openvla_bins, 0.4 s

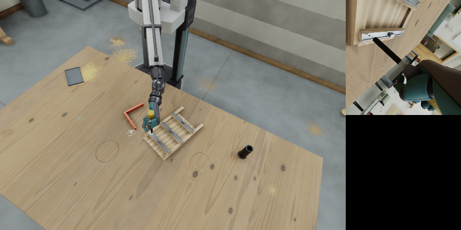R -149 65 884, -73 61 -30, 66 73 -14, 0, tips 35 64 102, 19 32 74, 5 29 74, -9 26 68, -20 27 67. Base. Camera 943, 7 -54 -84

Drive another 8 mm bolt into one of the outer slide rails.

127 129 128 128 128 128 0 128 128 128 128 128 128 128 128 128 128 128 128 128 128 128 128 128 128
